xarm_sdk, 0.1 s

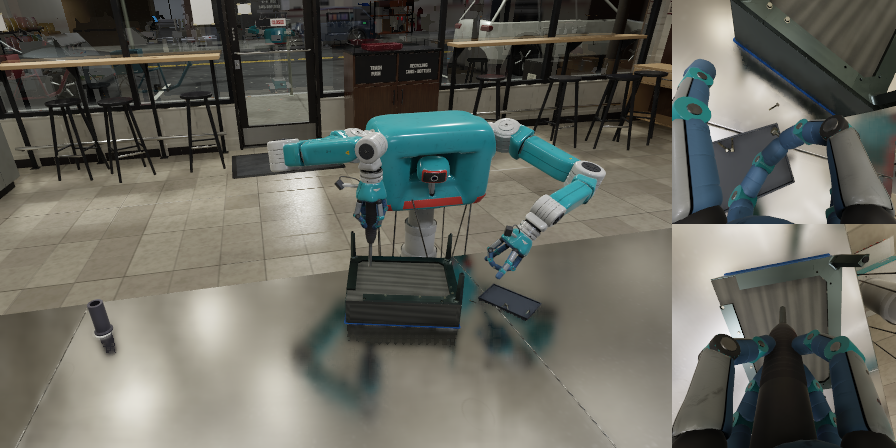R 430 -301 255, 0 0 -100, -36 93 0, 25, tips 0 -19 122, 18 0 122, 0 19 122, -19 0 122. L 502 41 112, 2 -65 -76, -37 -71 60, 0, tips 0 4 111, 75 0 122, 0 -5 110, -83 0 119. Base. Camera 1484 -544 793, -89 12 -45, 15 99 -3
right.set_servo_cartesian([429.9, -300.6, 254.5, 179.8, -0.1, -159.0])
right.set_gripper_position(170)
right.move_thumb(0.0, -19.2, 122.3)
right.move_index(18.3, 0.0, 122.1)
right.move_middle(0.0, 19.4, 122.1)
right.move_ring(-19.3, 0.0, 122.0)
left.set_servo_cartesian([501.7, 40.7, 111.9, 141.8, -14.6, -16.0])
left.set_gripper_position(0)
left.move_thumb(0.0, 4.2, 111.3)
left.move_index(75.5, 0.0, 121.7)
left.move_middle(0.0, -5.2, 110.3)
left.move_ring(-83.2, 0.0, 118.7)
base.move(0.0, 0.0, 0.0)

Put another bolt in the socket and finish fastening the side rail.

right.set_servo_cartesian([429.7, -300.4, 255.6, 179.8, -0.1, -159.0])
right.set_gripper_position(69)
right.move_thumb(0.0, 5.8, 107.4)
right.move_index(-15.7, 3.0, 97.1)
right.move_middle(-1.0, -17.6, 93.1)
right.move_ring(14.7, 3.0, 98.0)
left.set_servo_cartesian([500.3, 41.3, 116.1, 141.5, -20.7, -22.1])
left.move_thumb(0.0, 0.2, 108.0)
left.move_index(75.1, 0.0, 121.8)
left.move_middle(0.0, 1.0, 105.7)
left.move_ring(-85.2, 0.0, 118.0)
base.move(0.1, 0.0, 0.0)
